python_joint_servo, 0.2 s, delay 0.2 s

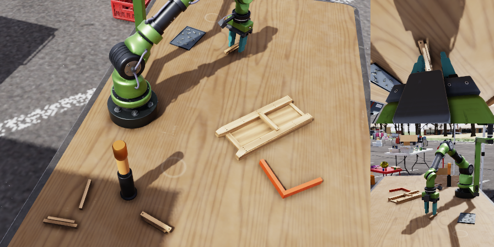R joints -44 49 18 78 -34 65 -10, 291 425 31, 0 0 -100, 85 -53 -1, 42. Camera 374 -795 888, -16 65 -74, 97 24 1
arm.servo_j([-0.768, 0.848, 0.320, 1.367, -0.591, 1.135, -0.171])
arm.gripper.move(0.042)

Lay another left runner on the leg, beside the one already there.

arm.servo_j([-0.786, 0.836, 0.322, 1.367, -0.592, 1.147, -0.156])
